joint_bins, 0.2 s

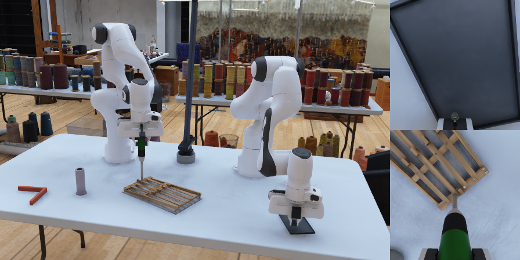R joints 33 -18 7 159 3 40 -166, 351 -124 209, 0 0 -100, 39 -92 0, 32. L joints -22 32 1 125 -1 23 -19, 576 557 31, 0 0 -100, -2 100 0, 2. Camera 1976 466 808, -93 -20 -30, -21 98 2

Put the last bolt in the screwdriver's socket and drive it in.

128 128 128 128 128 128 128 1 135 118 133 133 134 137 139 0
